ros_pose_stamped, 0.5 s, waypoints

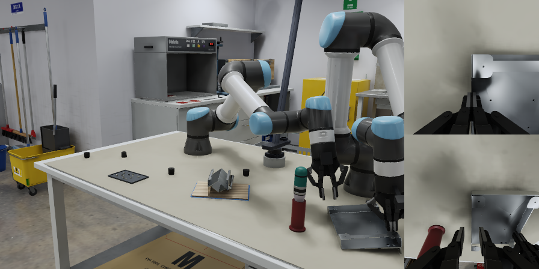R 397 405 93, 22 28 -93, -50 85 14, 27. L 407 590 50, -7 12 -99, 49 -86 -14, 1. Camera 1437 778 503, -74 -63 -22, -65 76 0
right_pose: {position: {x: 0.3965, y: 0.4052, z: 0.0930}, orientation: {x: -0.245, y: 0.952, z: 0.111, w: 0.146}}
right_gripper: {position: 0.0266}
left_pose: {position: {x: 0.4070, y: 0.5899, z: 0.0500}, orientation: {x: -0.964, y: -0.258, z: 0.019, w: 0.069}}
left_gripper: {position: 0.0006}

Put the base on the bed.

right_pose: {position: {x: 0.4111, y: 0.4245, z: 0.0306}, orientation: {x: -0.240, y: 0.953, z: 0.116, w: 0.146}}
left_pose: {position: {x: 0.4071, y: 0.5899, z: 0.0509}, orientation: {x: -0.963, y: -0.259, z: 0.017, w: 0.069}}
left_gripper: {position: 0.0000}
